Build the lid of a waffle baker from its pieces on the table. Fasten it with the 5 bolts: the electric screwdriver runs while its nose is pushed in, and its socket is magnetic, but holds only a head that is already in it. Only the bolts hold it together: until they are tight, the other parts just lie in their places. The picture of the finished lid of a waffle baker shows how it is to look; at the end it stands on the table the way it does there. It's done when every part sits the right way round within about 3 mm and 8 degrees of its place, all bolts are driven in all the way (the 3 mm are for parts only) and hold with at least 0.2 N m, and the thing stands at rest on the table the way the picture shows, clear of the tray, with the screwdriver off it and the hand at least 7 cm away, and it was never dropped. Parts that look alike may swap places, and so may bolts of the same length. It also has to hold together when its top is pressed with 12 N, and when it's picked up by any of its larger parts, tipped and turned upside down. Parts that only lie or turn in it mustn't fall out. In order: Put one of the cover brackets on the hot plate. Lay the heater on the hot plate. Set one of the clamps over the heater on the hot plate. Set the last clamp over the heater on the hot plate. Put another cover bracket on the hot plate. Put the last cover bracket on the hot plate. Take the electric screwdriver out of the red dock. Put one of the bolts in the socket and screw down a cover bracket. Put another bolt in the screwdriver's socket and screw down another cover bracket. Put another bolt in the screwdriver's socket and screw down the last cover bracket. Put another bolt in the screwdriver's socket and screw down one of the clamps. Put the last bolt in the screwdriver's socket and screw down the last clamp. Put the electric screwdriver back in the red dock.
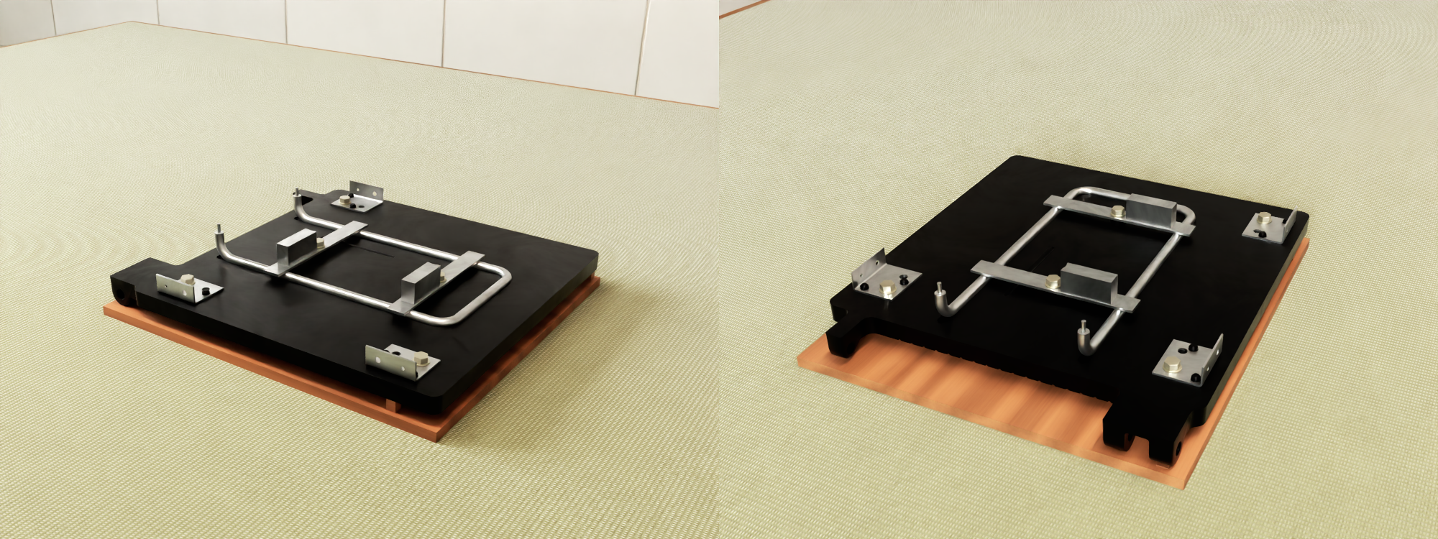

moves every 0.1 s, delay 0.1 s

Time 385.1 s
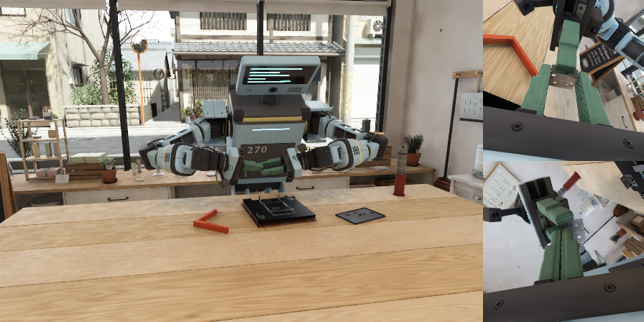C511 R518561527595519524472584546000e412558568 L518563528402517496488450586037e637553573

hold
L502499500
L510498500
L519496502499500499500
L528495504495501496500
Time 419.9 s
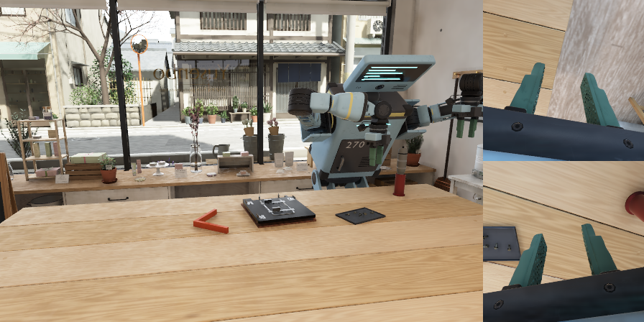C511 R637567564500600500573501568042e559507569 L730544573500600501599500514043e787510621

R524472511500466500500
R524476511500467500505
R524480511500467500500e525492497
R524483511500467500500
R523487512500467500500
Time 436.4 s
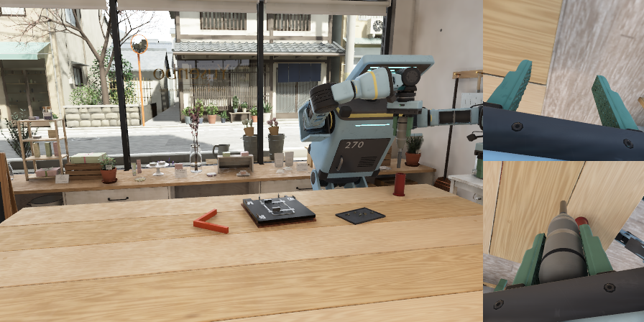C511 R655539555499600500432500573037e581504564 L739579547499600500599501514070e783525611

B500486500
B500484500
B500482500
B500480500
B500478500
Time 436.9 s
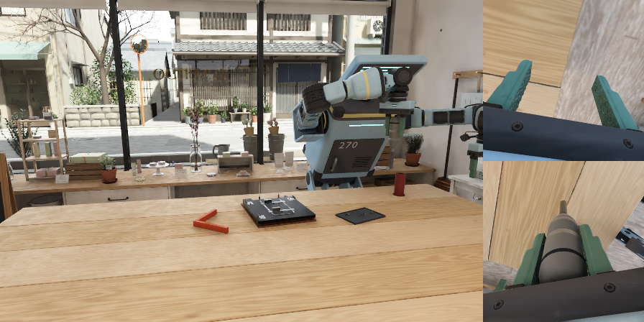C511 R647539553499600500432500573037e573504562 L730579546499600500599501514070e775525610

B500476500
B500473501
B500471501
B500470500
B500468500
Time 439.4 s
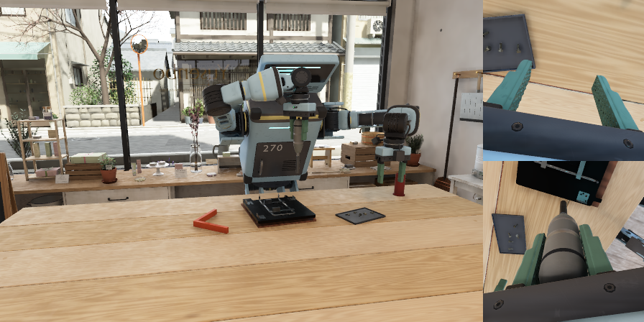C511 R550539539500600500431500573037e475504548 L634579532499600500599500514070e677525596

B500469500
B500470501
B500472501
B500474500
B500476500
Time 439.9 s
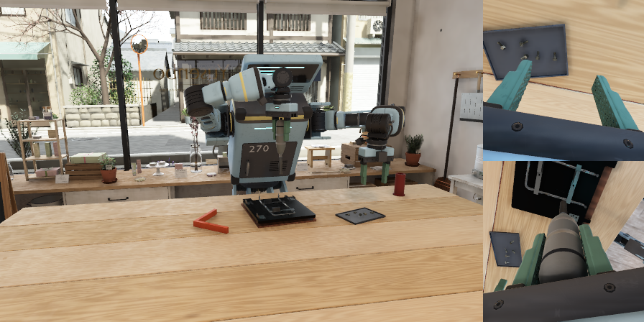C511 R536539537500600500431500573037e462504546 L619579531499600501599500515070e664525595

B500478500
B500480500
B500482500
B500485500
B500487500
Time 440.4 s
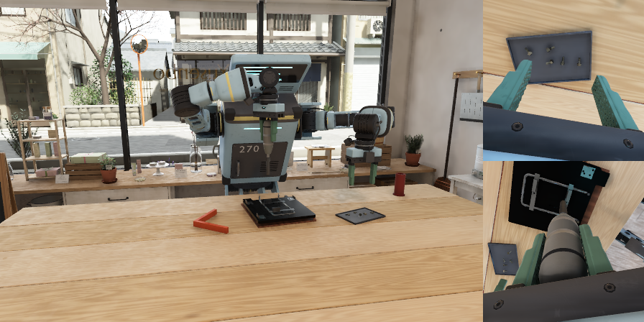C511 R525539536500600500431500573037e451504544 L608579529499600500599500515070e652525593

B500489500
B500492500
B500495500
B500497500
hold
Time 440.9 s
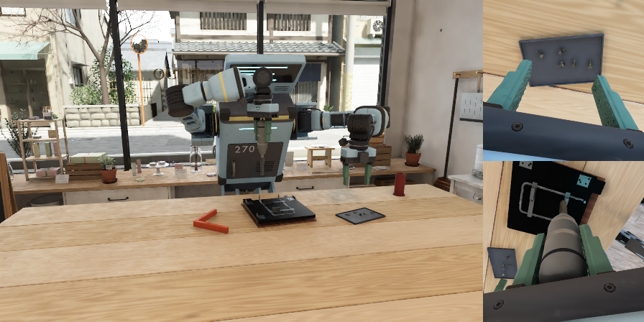C511 R520539535500600500431500573037e445504543 L604579528499600500599500515070e647525592

hold
hold
R500499500
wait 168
L500500500500500500486
L500502499500503500500
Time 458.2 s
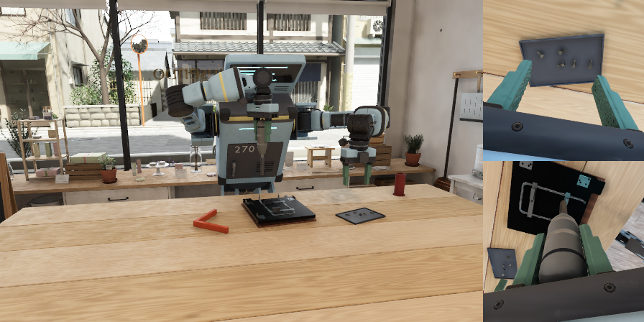C511 R520539535499600500431500573037e445504543 L604579528499600500599501515070e647525592

L501506497500509500469
L501510494500516500500
L500515490500523500474
L500518488500527500500
L501519488500529500492
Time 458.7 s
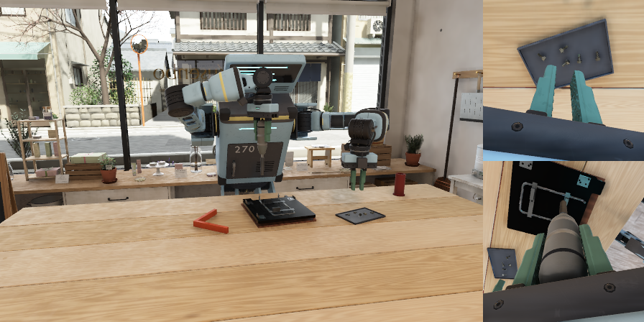C511 R520539535499600499431500573037e445504543 L604586524500600501598501481016e645528589

L501519488500529500500e494505491
L500518488500529500500
L500514490499524500500
L500509492499517500500
L501506496500510500500
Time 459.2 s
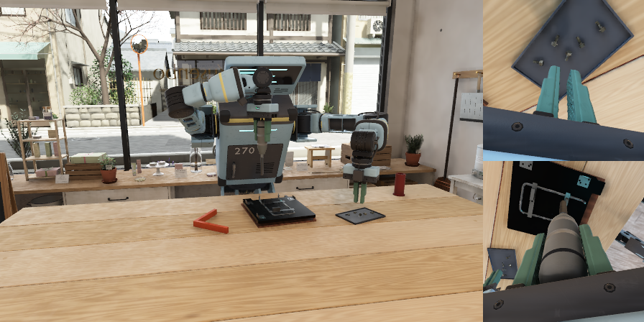C511 R520539535499600499431500573037e445505543 L604594518500600501579501439010e642532585

hold
L500500500
hold
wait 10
L500501500
L500508500
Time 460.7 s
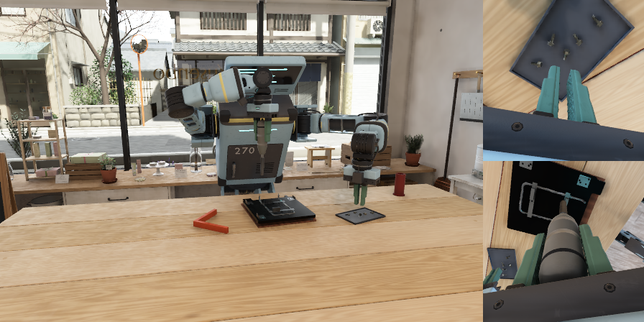C511 R520539535499600500431500573037e445505543 L604595518500600501577501436010e642532585

L501515500
L501518500
L500518500499499500500
L500514500
L500509501
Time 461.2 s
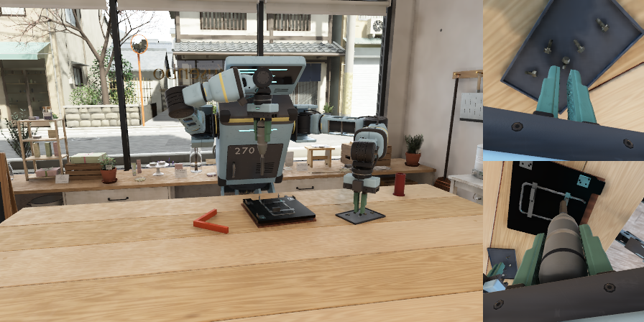C511 R520539535499600500431500573037e445505543 L605603518500600501578500437010e641536584

L500507500
L500507500
L500505500
hold
hold
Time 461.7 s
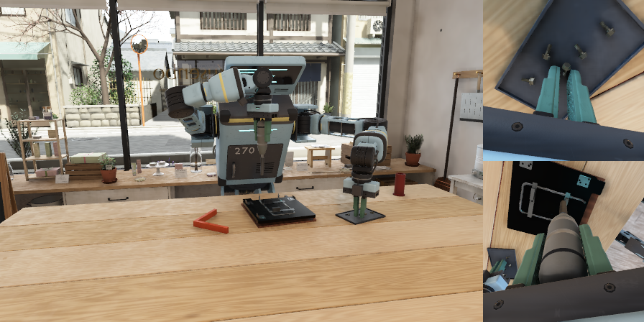C511 R520539535499600500431500573037e445505543 L605606518500600501578500437010e641537584

L500499500500500500490
hold
hold
hold
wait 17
L500493500
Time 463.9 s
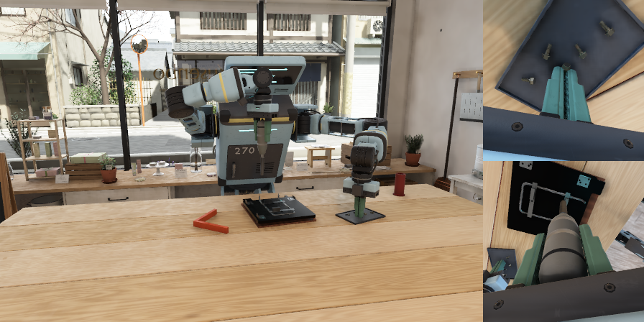C511 R520539535499600500431500573037e445505543 L605606518500600501578500437003e641537584

L500483500
L496474502500495503500
L489470504501489507500e504487505
L482475506502481511500
L474483507504475515500
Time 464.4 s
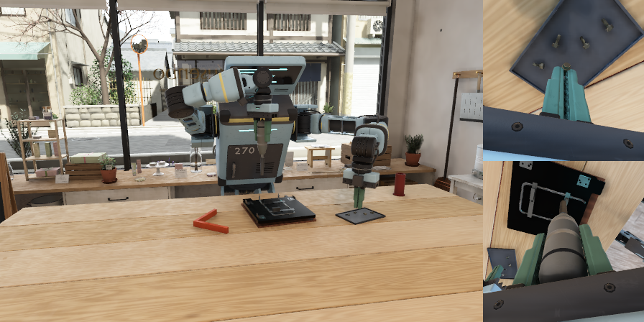C511 R520539535499600499431500573037e445504543 L602595519493600501584506446003e643533586

L470490508506472518500
L471491507507472519500
L472491508509472518500e505504507
L471491508512473518500
L471491508513474518500
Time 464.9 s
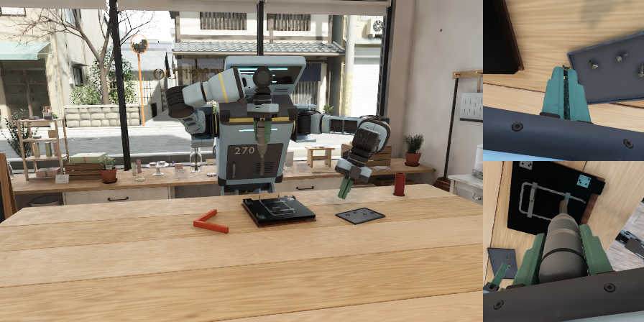C511 R520539535500600499431500573037e445504543 L586589524461592502592539498003e646535590

L471492508515474518500
L471492508517475518500
L472494507518477518500e503508505
L473495507519479518500
L473495506521480518500
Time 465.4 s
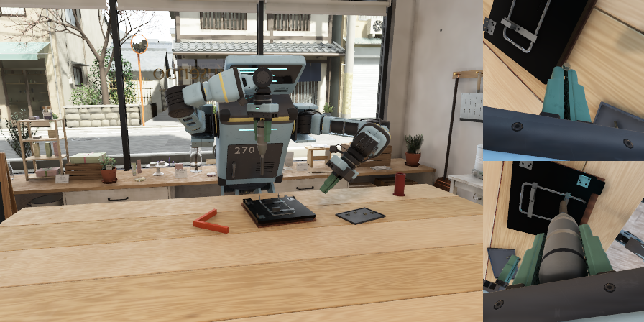C511 R520539535499600500431500573037e445505543 L570585528432573503564557551003e647540592

L473496506523481518500
L473497507524482518500
L474496508525484518500e499513502
L474497508525486517500
L473498507526488517500e495526501
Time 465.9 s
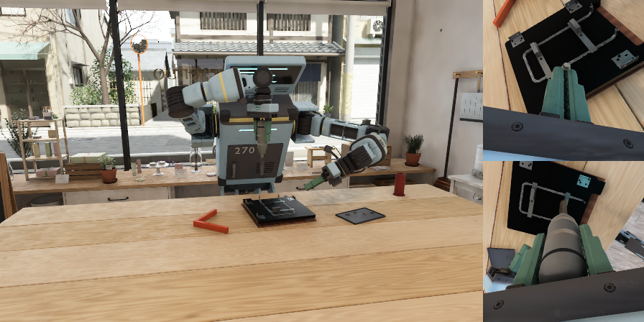C511 R520539535499600500431500573037e445504543 L557583532412548504527542587003e647546593

L472498507527490518500e492538503
L471499507524492515500e489538502
L468499506518495511500e486532499
L465499504511497507500e484528495
L464499502505499504500
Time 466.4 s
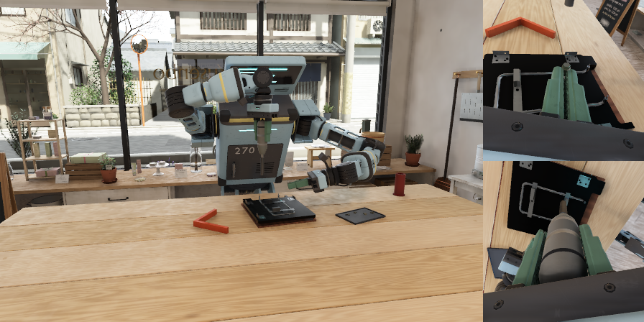C511 R520539535499600499431500573037e445505543 L539582536402519504504500600003e640566593

L466500501
L467501501
L470500501
L475499501
L485500501
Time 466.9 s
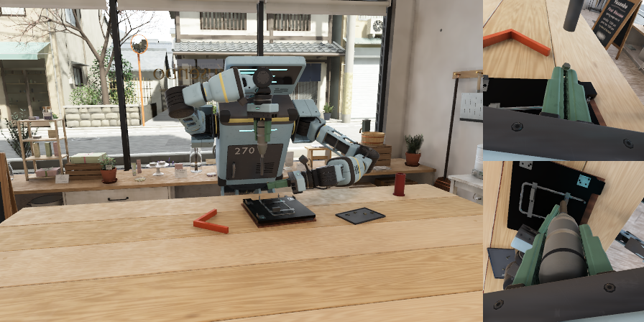C511 R520539535499600499431500573037e445505543 L522582537401517504503497600003e632569586

L494500500
hold
hold
hold
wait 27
R500503501
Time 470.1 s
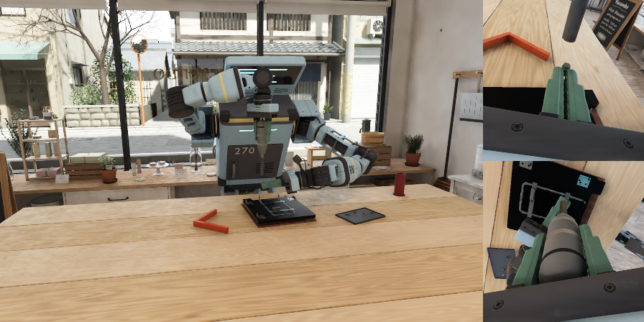C511 R520539535499600500431500573037e445505543 L519582537402517504503498600003e631569585

R501510504
R501514505
R500512503
R500508501
R500505500
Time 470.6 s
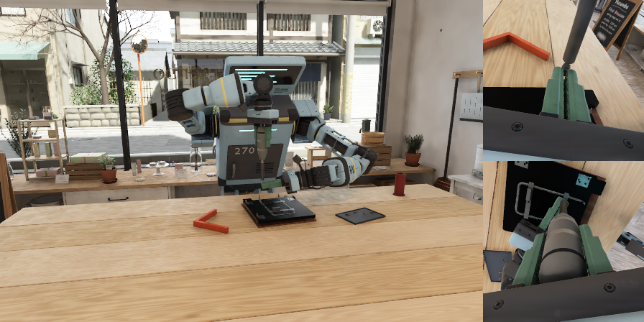C511 R520544536499600499431500573037e445507543 L519582537402517504503498600003e631569585

R500504500
R500504500
R500505500 L500498500
R500506500
R500505500 L500497500500500502500
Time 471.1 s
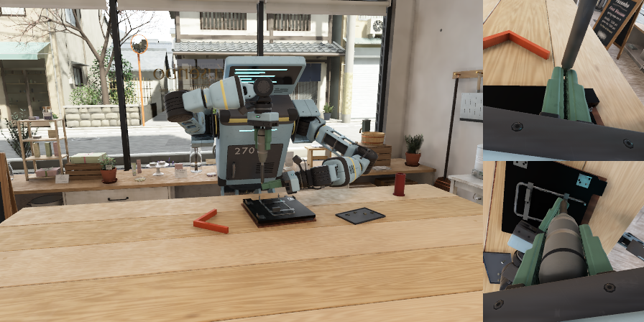C511 R521547536500600500431500573037e444509542 L519582537402518504503497600003e631569585

R500504501 L499496500500500505500
L499496500500499508500
L498497500500499509500
L498497500500500508500
L498498501500500507500
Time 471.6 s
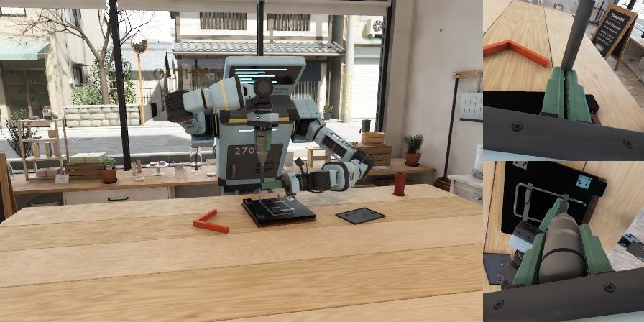C511 R520547536499600499431500573037e445509542 L519582536400507503503498600002e629576588

L499498500500500507500e492517508
hold
hold
R500500500
R501498501
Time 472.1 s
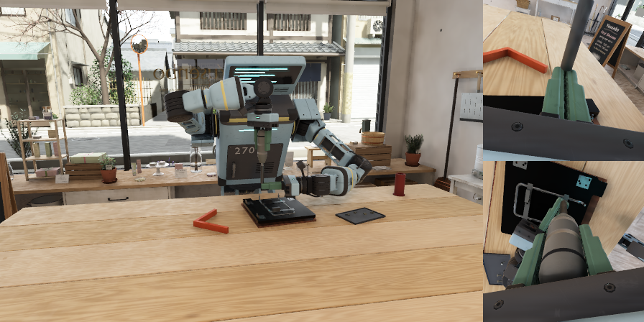C511 R520547536499600499431500573037e444509542 L519582536400501503503498600002e627580590

R501497501
R501498501
hold
R500499500
hold
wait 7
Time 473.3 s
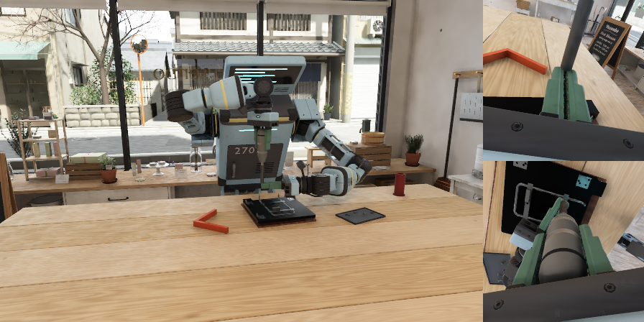C511 R520546536499600499431500573037e445508542 L519581536400501503503498600003e627580590

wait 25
L500501500500500500515
L500501500500500500512
hold
hold
hold
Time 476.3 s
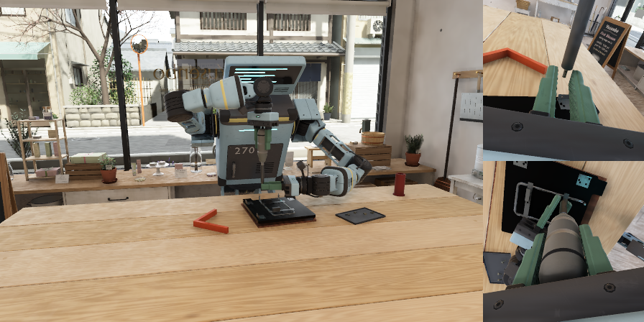C511 R521546536500600500431500573037e444508542 L519582536400501503503498600015e627580590

L507500500
L516501500
R506501504 L529502499502500496500
R513503509 L541502498503500491503
R523506515 L548502498505499483500
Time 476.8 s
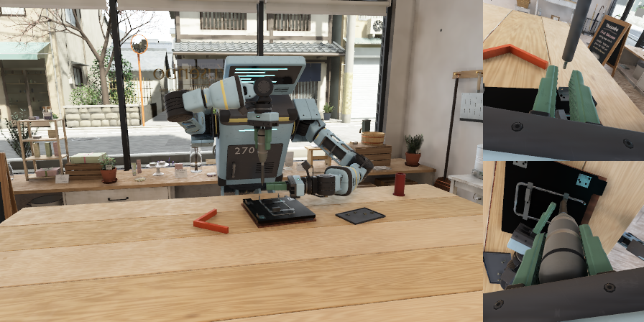C511 R521547537500600500431500573037e445508542 L525582536400503503503496600015e631578592

R532509521 L550504497509498475495
R537511525 L550504496510497470500
R538512525e537499503 L550504496510496469497e521449500
R536512525 L550505495509495469500
R533511525 L552506494509494469500
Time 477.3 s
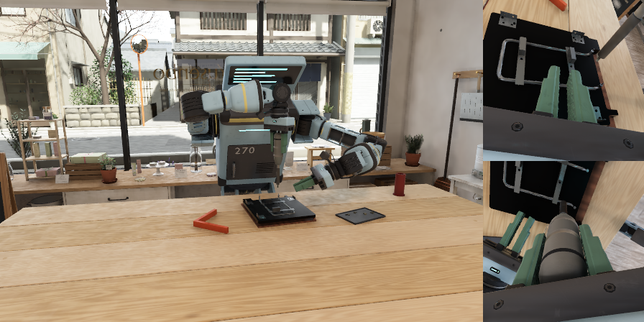C511 R538552548499600500431500573037e461509542 L552584534411546502493483598011e646555595

R523511517 L552508495508492469500
R511513508 L552510495507492469500
R503509502 L551512496506491469500e501475498
L552513496505491468500
L552513497503491469500
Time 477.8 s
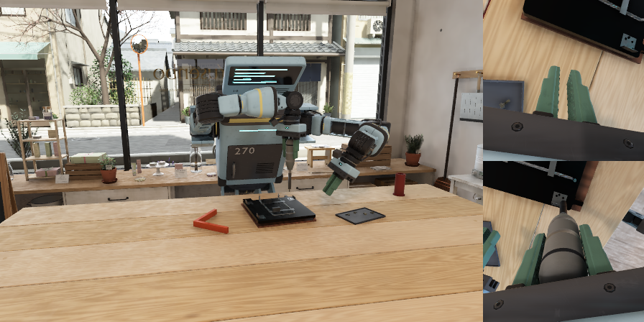C511 R549559555499600499431500573037e472511543 L580589530451587500467481593011e649539595

R500499500 L551513496502490471500
R500499500500501500500 L542511496501492476500
L529508497501495483500
L515504498500497490500
hold
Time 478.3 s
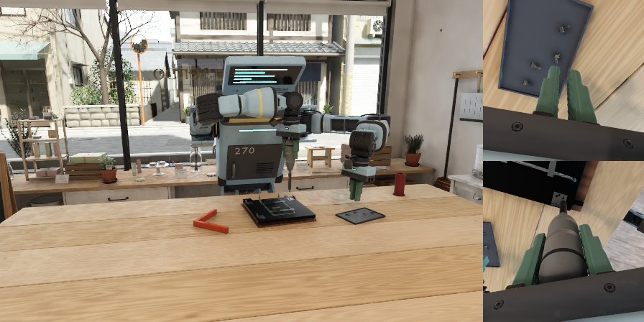C511 R549559555499600500432500573037e472511543 L605595528496600499448499585011e648534593

hold
hold
hold
hold
hold
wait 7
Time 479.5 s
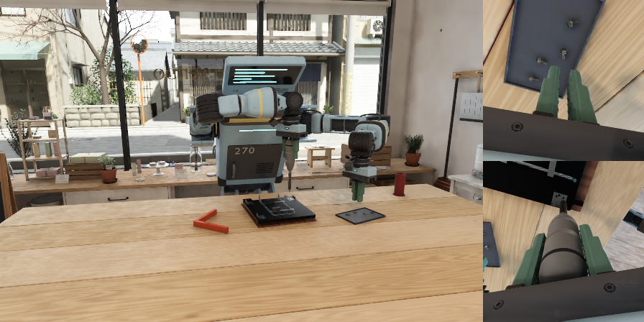C511 R549559555500600500432500573037e472511543 L606595528500600498447501585011e648533593

hold
hold
hold
hold
hold
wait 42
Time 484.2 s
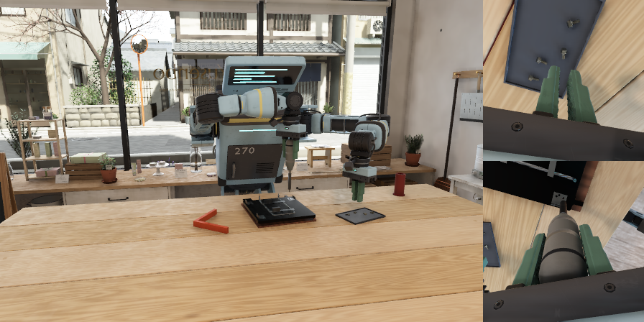C511 R549559555499600500432500573037e472511543 L606595528500600498447501585011e648533593

hold
hold
hold
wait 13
R500501500 L500503500
R500507500 L500509500500501500500e499500499
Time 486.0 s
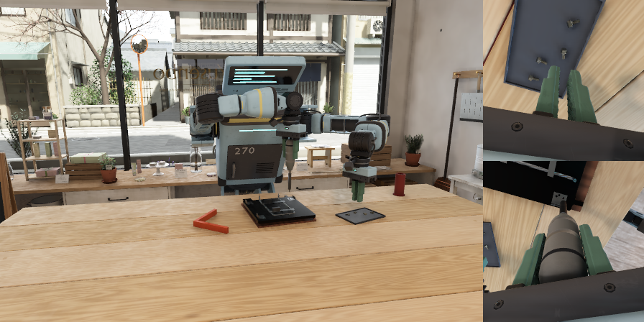C511 R549559555500600499432500573037e472511543 L606595528500600498447501585011e648533593

R500512500 L500515500500503500500
R500511500 L501518499500503500500
R499508500 L500518500501502500500
R500504500 L499512499
R500503500 L499508499
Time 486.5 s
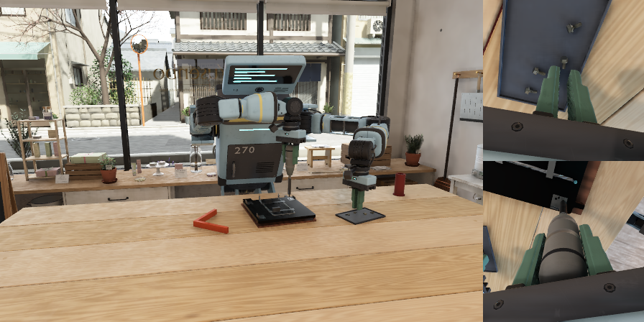C511 R549565555499600500432500573037e472513542 L606603527500600499450500587011e647536592

R500504500 L500507499
R500503500 L501506500
R500501500 L501503500
hold
L500500500
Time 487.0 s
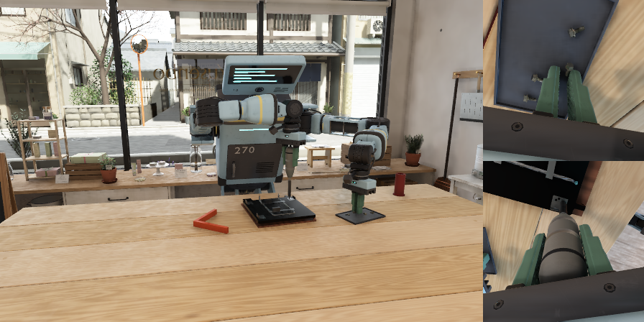C511 R549566555499600499432500573037e472514542 L606606527500600499450501587011e647537591

L500500500500500500489
hold
hold
hold
hold
hold
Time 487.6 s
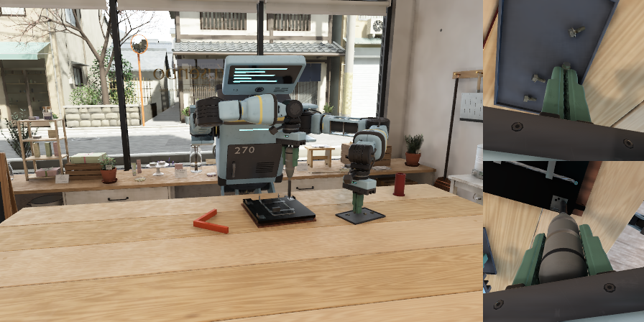C511 R549566555499600500432500573037e472514542 L606606527500600499450501587003e647537591

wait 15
R500500500
R500501500
R500502500
R500502501
hold
hold
